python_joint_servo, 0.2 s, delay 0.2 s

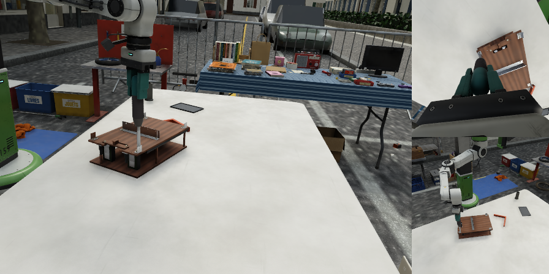R joints 78 83 -94 61 -96 83 108, 758 -425 1021, -2 -3 -100, -82 57 0, 32. Torso joints 541. Base. Camera 1051 -1332 1266, -9 93 -36, 99 13 7
arm.servo_j([1.362, 1.444, -1.649, 1.063, -1.675, 1.454, 1.886])
arm.gripper.move(0.032)
torso.move(0.541)
base.move(0.000, 0.000, 0.000)

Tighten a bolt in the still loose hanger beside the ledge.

arm.servo_j([1.364, 1.446, -1.650, 1.072, -1.682, 1.450, 1.902])
arm.gripper.move(0.000)
